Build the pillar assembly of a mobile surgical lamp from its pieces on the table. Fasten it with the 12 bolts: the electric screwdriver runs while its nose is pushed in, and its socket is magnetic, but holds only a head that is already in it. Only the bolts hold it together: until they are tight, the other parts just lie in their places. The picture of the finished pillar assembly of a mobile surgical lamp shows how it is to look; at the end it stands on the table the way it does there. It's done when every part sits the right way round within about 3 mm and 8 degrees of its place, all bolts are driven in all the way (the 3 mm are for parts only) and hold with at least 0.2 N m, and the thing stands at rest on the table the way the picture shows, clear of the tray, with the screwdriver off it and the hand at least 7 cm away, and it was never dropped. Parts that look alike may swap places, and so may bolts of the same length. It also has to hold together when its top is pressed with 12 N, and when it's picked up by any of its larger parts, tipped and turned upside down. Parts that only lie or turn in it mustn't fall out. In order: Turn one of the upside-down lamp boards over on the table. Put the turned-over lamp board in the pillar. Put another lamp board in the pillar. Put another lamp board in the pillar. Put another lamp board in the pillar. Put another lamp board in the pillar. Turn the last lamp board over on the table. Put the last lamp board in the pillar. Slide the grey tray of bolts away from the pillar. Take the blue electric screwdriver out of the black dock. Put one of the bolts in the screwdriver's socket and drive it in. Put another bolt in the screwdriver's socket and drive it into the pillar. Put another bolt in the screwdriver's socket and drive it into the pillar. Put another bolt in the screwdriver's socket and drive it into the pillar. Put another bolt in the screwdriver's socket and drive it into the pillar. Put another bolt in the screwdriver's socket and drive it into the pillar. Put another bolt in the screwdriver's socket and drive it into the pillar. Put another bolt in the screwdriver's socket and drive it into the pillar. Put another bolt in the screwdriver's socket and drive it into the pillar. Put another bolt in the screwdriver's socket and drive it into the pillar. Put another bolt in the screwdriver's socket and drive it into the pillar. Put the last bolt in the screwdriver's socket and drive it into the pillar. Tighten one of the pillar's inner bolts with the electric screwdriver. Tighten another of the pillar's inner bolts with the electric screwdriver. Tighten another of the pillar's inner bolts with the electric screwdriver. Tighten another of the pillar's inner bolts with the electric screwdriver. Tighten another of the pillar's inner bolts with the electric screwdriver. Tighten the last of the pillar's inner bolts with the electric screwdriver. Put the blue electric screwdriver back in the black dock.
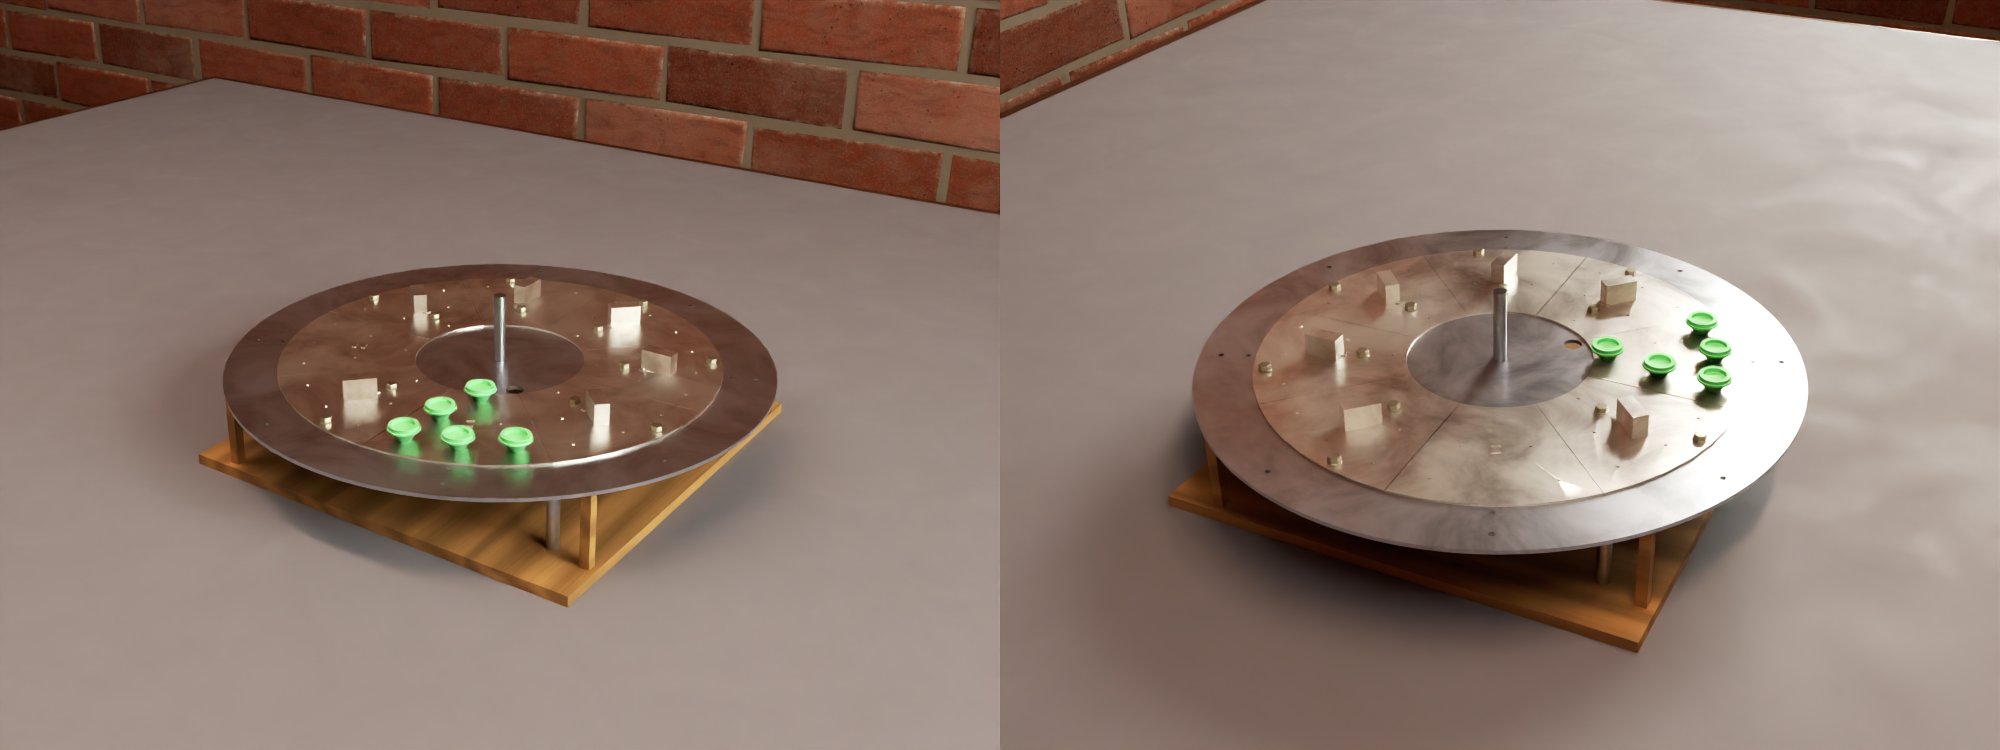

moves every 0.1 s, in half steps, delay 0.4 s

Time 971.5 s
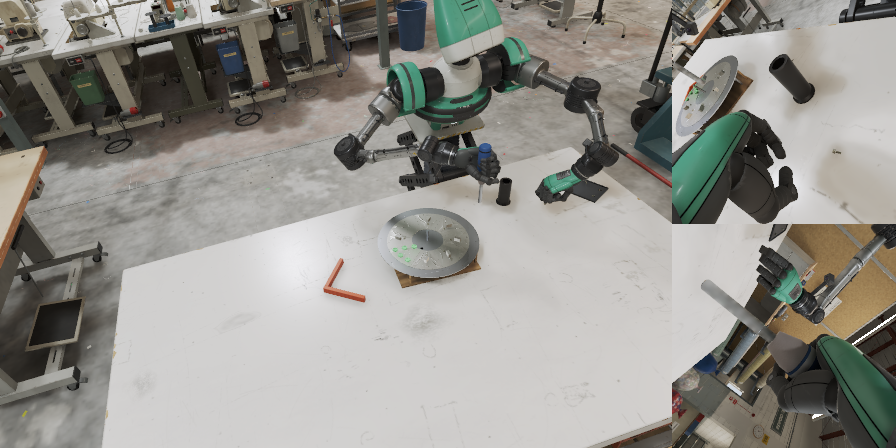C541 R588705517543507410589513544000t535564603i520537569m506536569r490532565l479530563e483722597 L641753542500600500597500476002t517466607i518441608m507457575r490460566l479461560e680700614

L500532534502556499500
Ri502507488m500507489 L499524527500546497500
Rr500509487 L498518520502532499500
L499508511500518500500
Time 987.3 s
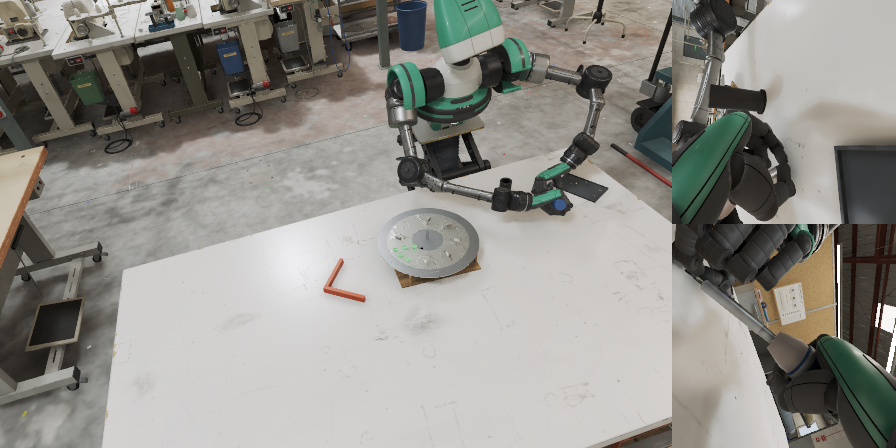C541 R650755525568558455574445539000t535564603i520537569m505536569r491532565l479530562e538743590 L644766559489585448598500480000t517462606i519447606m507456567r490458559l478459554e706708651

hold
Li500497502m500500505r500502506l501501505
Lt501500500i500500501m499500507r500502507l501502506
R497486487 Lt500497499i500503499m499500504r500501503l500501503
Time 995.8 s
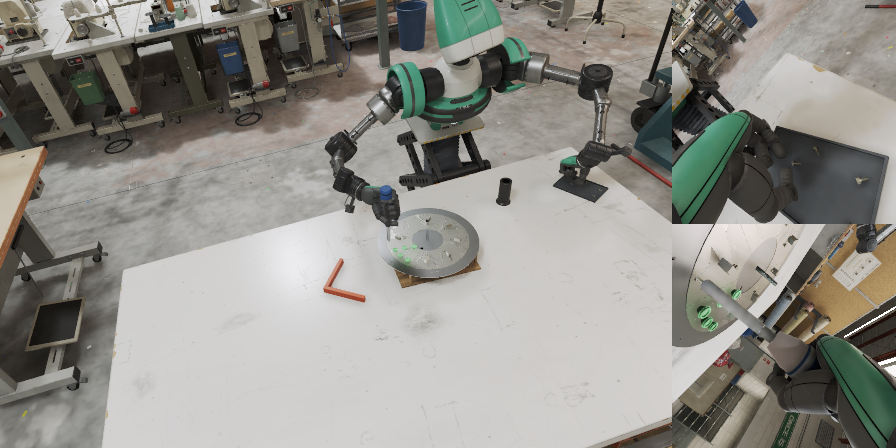C541 R512720497518508402597513519000t535564603i520537569m506536569r491532565l479530562e473730619 L674762577500600500504500400003t517466607i518440608m506457574r490460566l478461559e695696628

hold
Rm500507489
hold
Rr500509487l500509486
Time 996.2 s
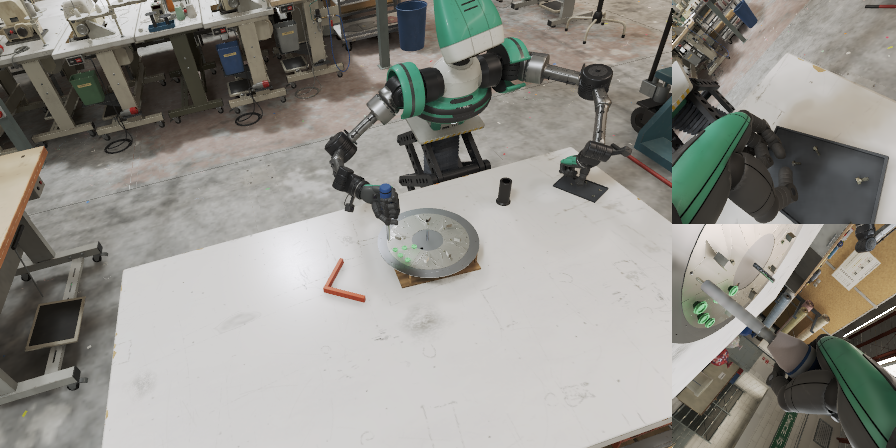C541 R511719497518507402597513519000t535564603i520537569m505536569r491532565l479530562e473730619 L674762577500600500504500400003t517466607i518440608m506457574r490460566l478461559e696696628

hold
hold
hold
Rm501507489
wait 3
Rr499508487
Rm500507489
hold
hold
R501502502
R501504502
R500504500
R498502501
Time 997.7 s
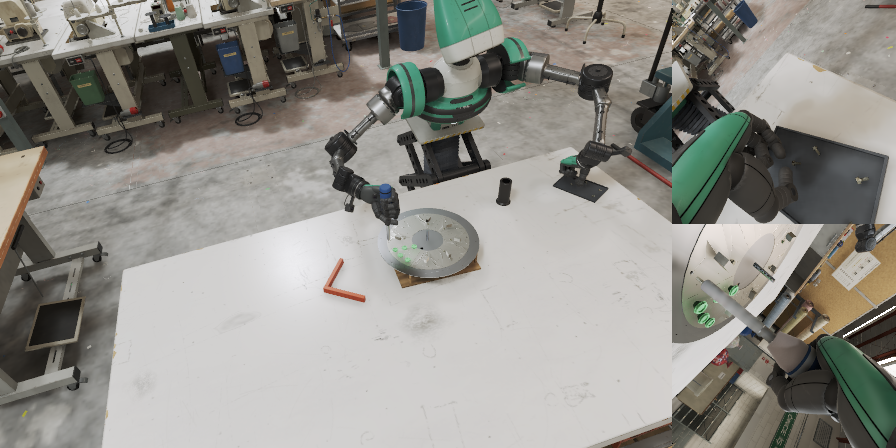C541 R511719497518507402597513519000t535564603i520537569m506536569r491532565l479530562e473730619 L674762577500600500504500400003t517466607i518440608m506457574r490460566l478461559e695696628

R498502504
hold
R500498500r499508486
R502498499i502507488m499507489l499509487
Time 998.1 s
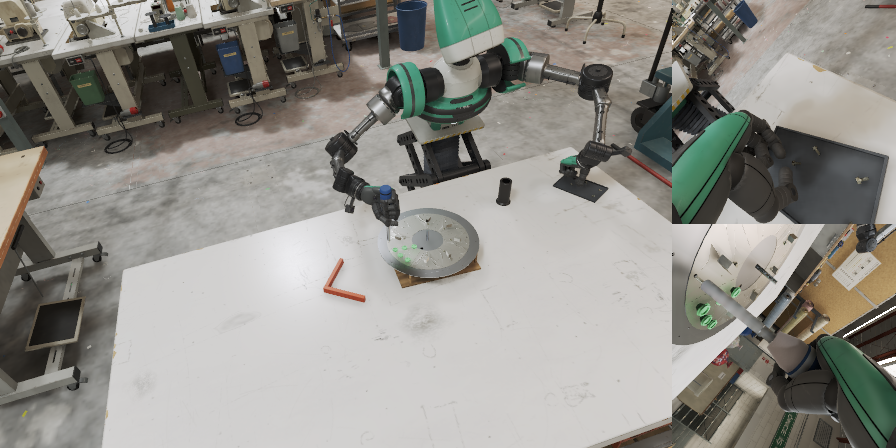C541 R511720497518507402597513519000t535564603i520537569m506536569r491532565l479530562e474730619 L674762577500600500504500400003t517466607i518440608m506457574r490460566l478461559e695696628

R503498497
R503498500
R501498504i501507488
Rl500510487
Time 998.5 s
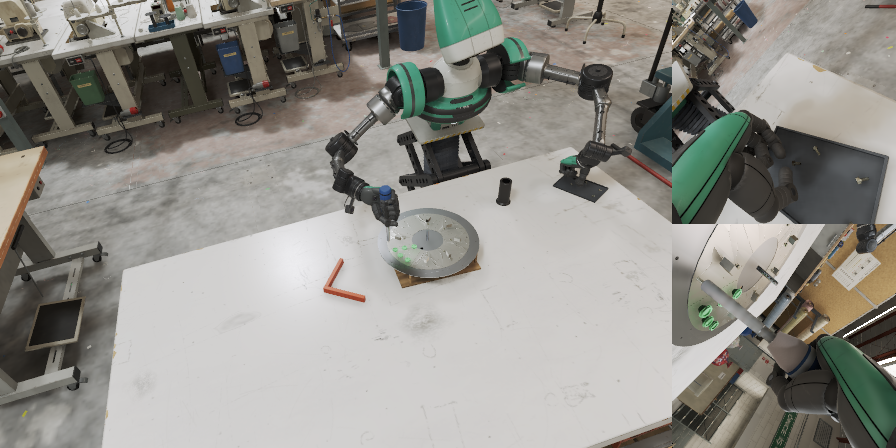C541 R511720497518507402597513519000t535564603i520537569m506536569r491532565l479530562e474731619 L674762577500600500504500400003t517466607i518440608m506457574r490460566l478461559e695696628

R500500500m500507489
R500500500
hold
Rr499509487
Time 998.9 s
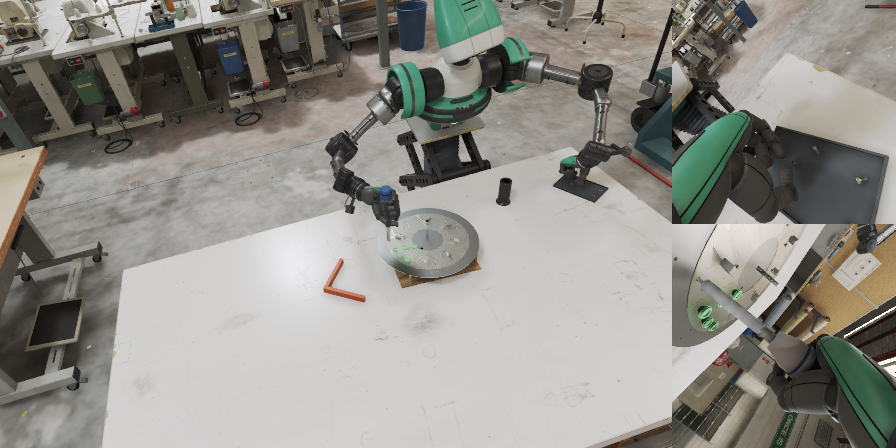C541 R512720497518507402597513519000t535564603i520537569m505536569r491532565l479530562e474731619 L674762577500600500504500400003t517466607i518440608m506457574r490460566l478461559e695696628

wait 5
Ri500507488
R498500501m501507489
hold
R501500502
R501500502
Ri501507488
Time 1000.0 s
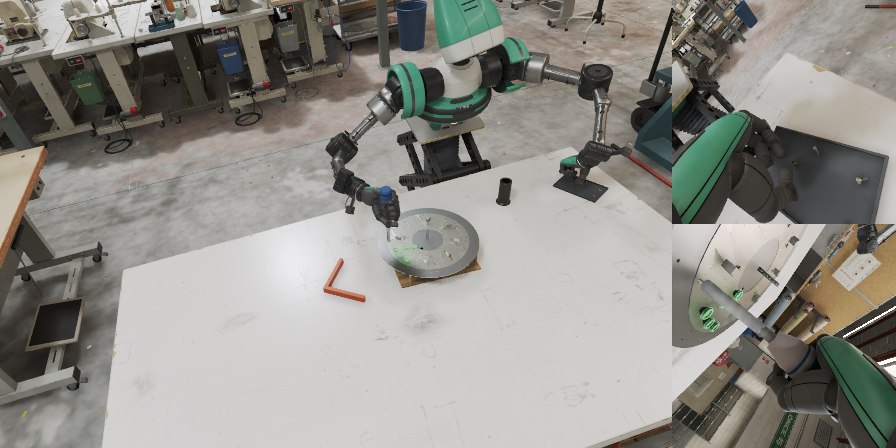C541 R512721497518507402597513519000t535564603i520537569m505536569r491532565l479530562e474731619 L674762577500600500504500400003t517466607i518440608m506457574r490460566l478461559e695696628

R500502500m500507489
hold
L500500500
hold
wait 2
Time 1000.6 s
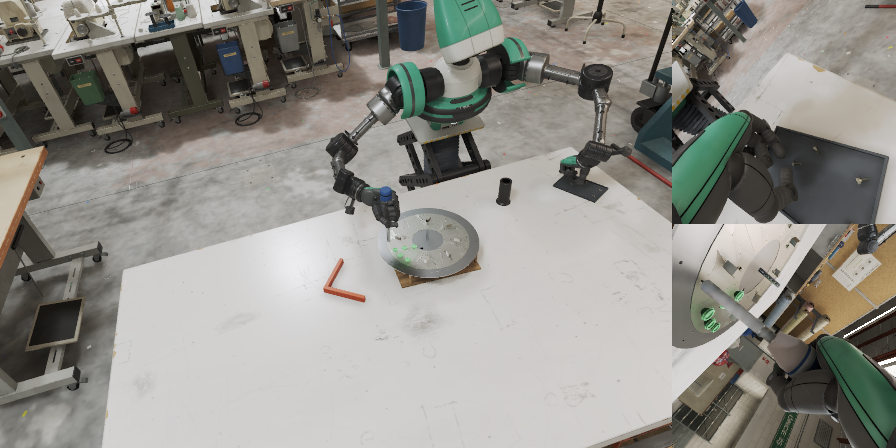C541 R511721497518508402597513519000t535564603i520537569m506536569r491532565l479530562e474731619 L674762577500600500504500400003t517466607i518440608m506457574r490460566l478461559e695696628

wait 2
R501506502
R501510502m500507489
R500512500
R502512499
R502510499e500502503
R502510499
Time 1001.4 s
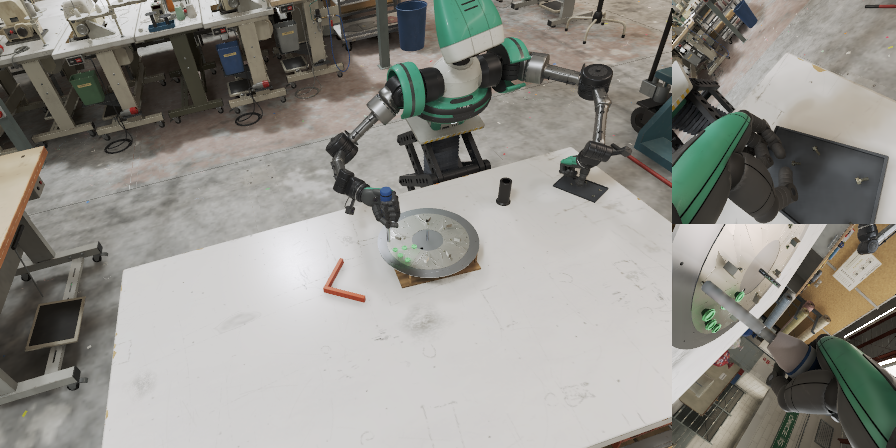C541 R512722497518508402597513519000t535564603i520537569m506536569r491532565l479530562e474731619 L674762577500600500504500400003t517466607i518440608m506457574r490460566l478461559e695696628

Rr499509488
hold
R500510500
hold
